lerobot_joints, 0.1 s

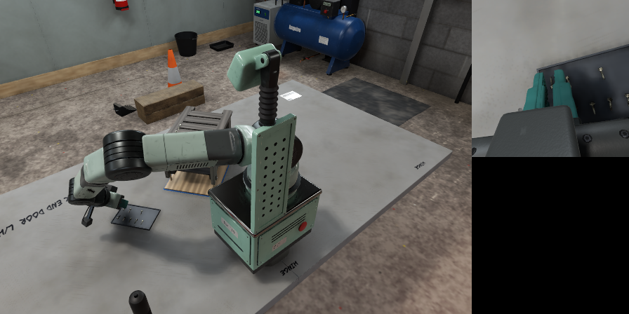R joints -74 76 -37 79 5 46 111, 419 298 799, 32 -49 -81, -84 -55 0, 12. Camera -491 473 1644, 63 -48 -61, -62 -79 -2
{"j1.pos": -73.6, "j2.pos": 76.3, "j3.pos": -37.0, "j4.pos": 78.8, "j5.pos": 5.0, "j6.pos": 45.6, "j7.pos": 110.8, "grip.pos": 13}

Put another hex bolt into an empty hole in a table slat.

{"j1.pos": -75.5, "j2.pos": 78.4, "j3.pos": -38.7, "j4.pos": 78.0, "j5.pos": 4.5, "j6.pos": 46.1, "j7.pos": 113.4, "grip.pos": 13}
